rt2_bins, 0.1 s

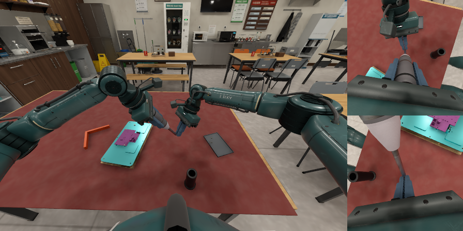R 496 -14 124, -22 37 -90, 86 51 0, 2. L 452 63 237, 26 -46 -85, -96 -18 -20, 36. Base. Camera 116 2 524, 79 2 -61, 2 -100 0

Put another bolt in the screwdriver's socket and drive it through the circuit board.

0 128 128 128 128 128 128 218 128 128 128 128 128 128 254 128 128 128
